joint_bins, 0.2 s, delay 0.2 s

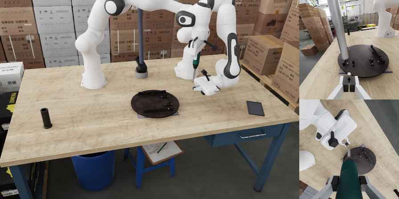R joints 58 26 -4 80 2 74 6, 461 208 356, 1 2 -100, 74 -67 0, 36. L joints -14 22 5 142 79 82 9, 461 228 136, 1 -99 -15, -99 1 -13, 2. Camera 1710 -426 961, -80 23 -56, 26 97 4

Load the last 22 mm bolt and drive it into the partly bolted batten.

128 128 128 128 128 128 128 85 128 129 128 128 128 129 130 0
